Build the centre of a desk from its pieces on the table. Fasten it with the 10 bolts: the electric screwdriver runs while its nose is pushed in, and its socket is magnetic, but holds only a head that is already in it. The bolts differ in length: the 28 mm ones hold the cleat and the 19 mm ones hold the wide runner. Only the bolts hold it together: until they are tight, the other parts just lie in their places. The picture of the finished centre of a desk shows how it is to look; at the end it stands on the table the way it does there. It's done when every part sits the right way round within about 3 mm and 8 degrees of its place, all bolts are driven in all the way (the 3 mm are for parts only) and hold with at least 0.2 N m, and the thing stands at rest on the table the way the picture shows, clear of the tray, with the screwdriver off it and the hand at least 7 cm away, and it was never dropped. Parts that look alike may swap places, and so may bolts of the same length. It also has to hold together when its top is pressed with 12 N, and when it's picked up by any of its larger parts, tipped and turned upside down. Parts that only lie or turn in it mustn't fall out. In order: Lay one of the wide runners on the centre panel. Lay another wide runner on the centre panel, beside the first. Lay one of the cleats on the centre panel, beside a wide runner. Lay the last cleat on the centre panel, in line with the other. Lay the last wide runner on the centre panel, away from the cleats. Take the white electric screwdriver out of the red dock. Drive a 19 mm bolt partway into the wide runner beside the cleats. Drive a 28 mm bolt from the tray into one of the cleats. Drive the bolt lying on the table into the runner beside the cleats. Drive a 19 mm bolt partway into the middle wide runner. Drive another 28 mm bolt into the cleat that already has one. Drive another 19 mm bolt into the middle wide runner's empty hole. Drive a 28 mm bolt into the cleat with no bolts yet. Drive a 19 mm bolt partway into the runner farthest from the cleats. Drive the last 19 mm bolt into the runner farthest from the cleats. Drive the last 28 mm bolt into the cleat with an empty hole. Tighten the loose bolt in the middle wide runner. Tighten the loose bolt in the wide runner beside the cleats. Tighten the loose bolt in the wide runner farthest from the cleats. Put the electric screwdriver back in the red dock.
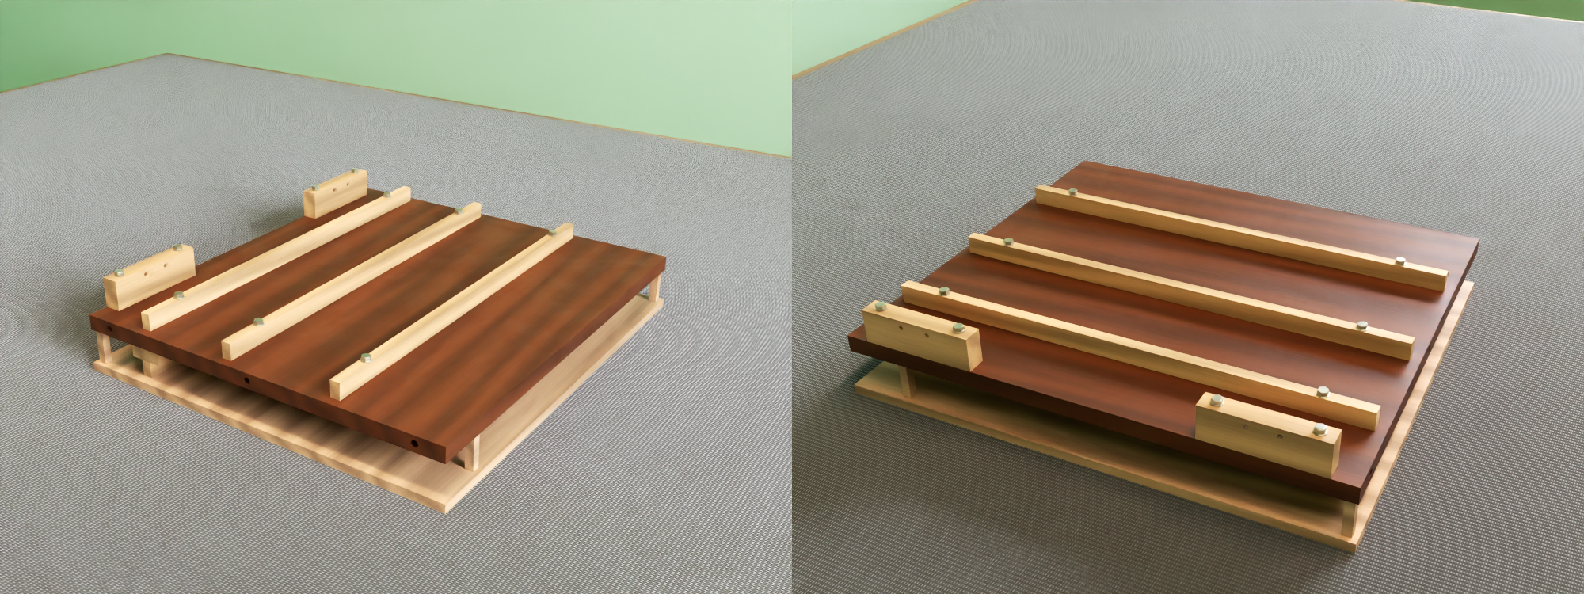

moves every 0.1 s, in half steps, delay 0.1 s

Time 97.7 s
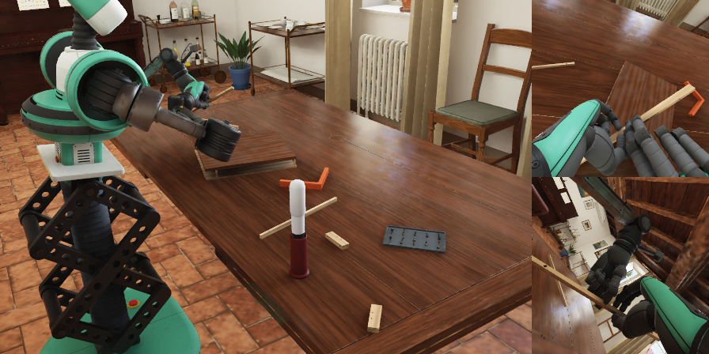C524 R439627695550556566484431570008t516536624i524559625m506560625r490541560l479540555e462618572 L433633697519561423445441440001t518464606i518442607m506455563r490457556l478458551e339635706

hold
hold
Rt500501500i500499500m500499500
hold
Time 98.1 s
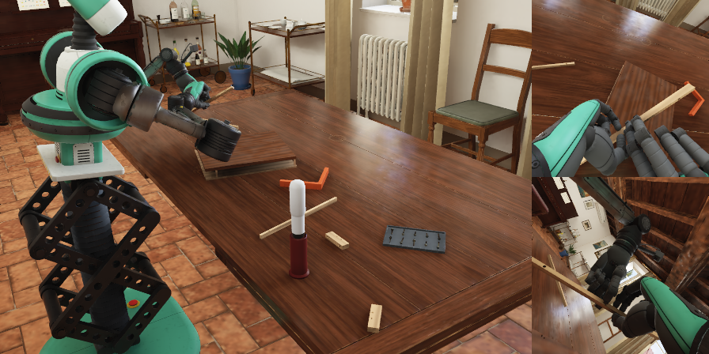C524 R439627695550556566484431570007t516536624i524558625m506559625r490541560l479540555e462618572 L433633697519561423445441440001t518464606i518442607m506455563r490457556l478458551e339635706

Rt500501500
Rt500502499i500499500
Rm500499500
hold
hold
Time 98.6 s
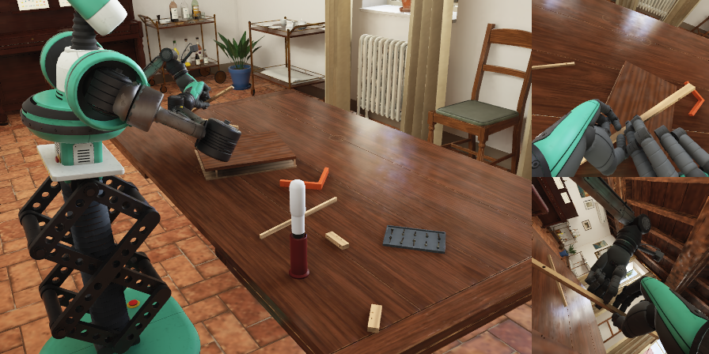C524 R439627695550556566484431570005t516537623i524557625m506558625r490541560l479540555e462618572 L433633697519561423445441440001t518464606i518442607m506455563r490457556l478458551e339635706

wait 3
Lt501496498i501504498
Lt500499500i500501500
Lt500501500i500499500
Lt500502500i500498500
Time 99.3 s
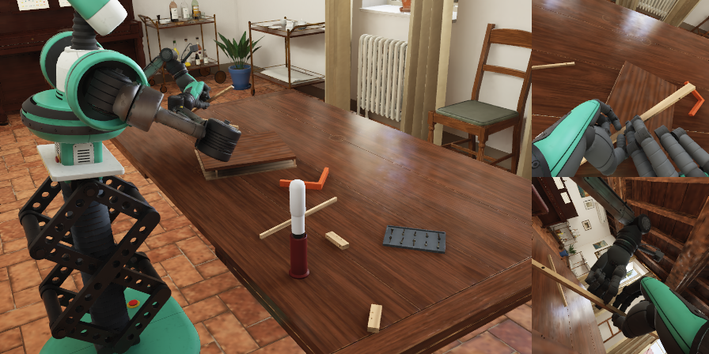C524 R439627695550556566484431570005t516537623i524557625m506558625r490541560l479540555e462618572 L433633697519561423445441440001t518464606i518442608m506455563r490457556l478458551e339635706

Lt500503501i500497500
Rt500501500 Lt500503500i499497500
Lt500507500i499493500m500501504r500502502l500501501
Lt500509501i499492500m500502507r500501504l501502505
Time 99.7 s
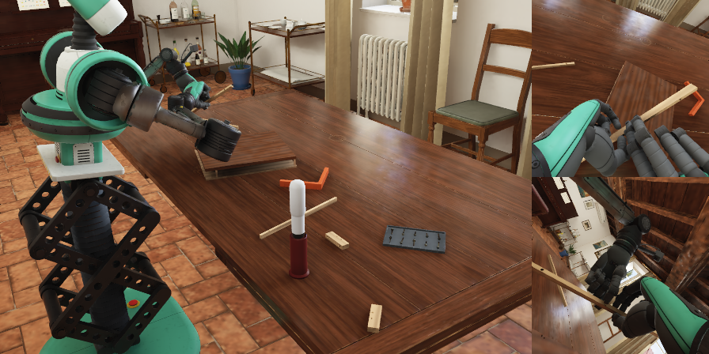C524 R439627695550556566484431570006t516537623i524557625m506558625r490541560l479540555e462618572 L433633697519561423445441440006t518468607i518438608m506455563r490457556l478458551e339635706

Rt500502500 Lt499507501m500502507l500501504
Lt499504500m500500506r500501506l500501502
Li500499500m500499504r500501505l501502503
Ri500499500 Lm500499503r500501505
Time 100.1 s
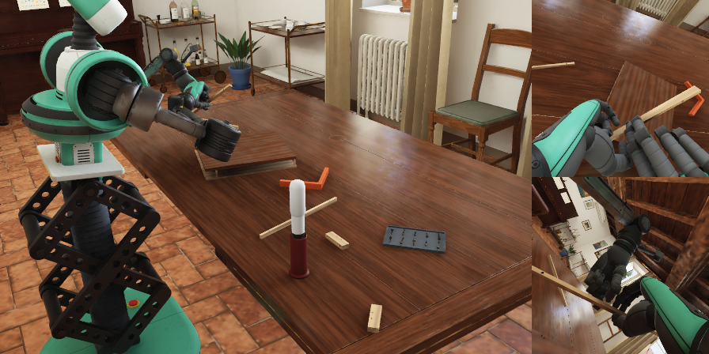C524 R439627695550556566484431570005t516537624i524557625m506558625r490541560l479540555e462618572 L433633697519561423445441440017t517476607i517431608m506457572r490459563l478460555e339635706

Rm500499499 L499498502r500500502
L497494508r500500501l500500501
L497488516
Rt500502499m500499500 L496482522l500499501e498484518
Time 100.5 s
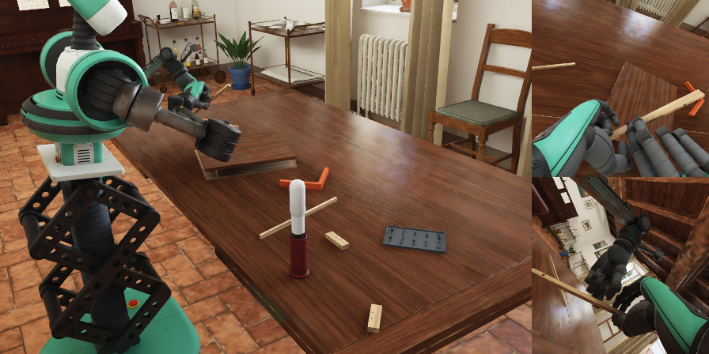C524 R439627695550556566484431570005t516537624i524557625m506558624r490541560l479540555e462618572 L432632698519561423445441440018t517476607i517431608m506456574r490460566l479462558e339635706

L496480524e491474524
L495484521l500499501e489474524
L495488515
L498494506l500500501
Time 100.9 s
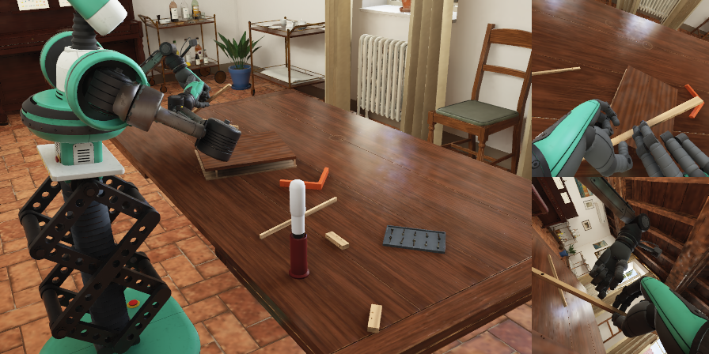C524 R439627695550556566484431570005t516537623i524557625m506558625r490541560l479540555e462618572 L431629703518561423445441440018t517476607i517431608m506456574r490460566l479461559e338631710

hold
hold
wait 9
Rt501502500
Ri499498500
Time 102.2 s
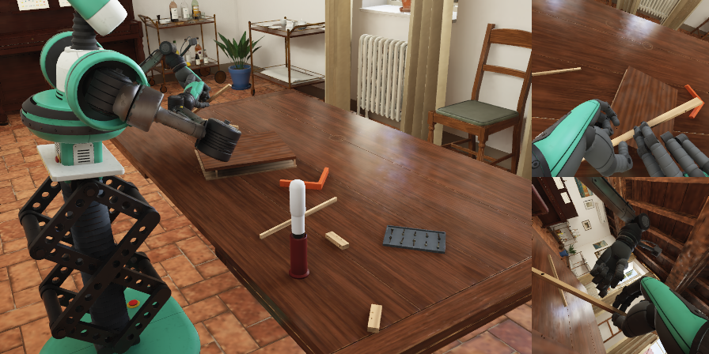C524 R439627695550556566484431570005t516537623i524557625m506558625r490541560l479540555e462618572 L431628703519561423445441440018t517476607i517431608m506456574r490460566l479461560e338630711

hold
Rt500503499
hold
hold
